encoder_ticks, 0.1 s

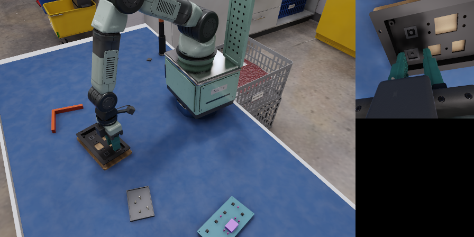R joints -13 53 -1 111 3 15 -1, 428 69 807, 0 1 -100, 19 -98 0, 29. Camera 574 795 1602, -37 -62 -69, -86 51 0
1896,2648,2042,3316,2081,2223,2038,29

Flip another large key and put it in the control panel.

1925,2618,2029,3342,2098,2223,2055,29
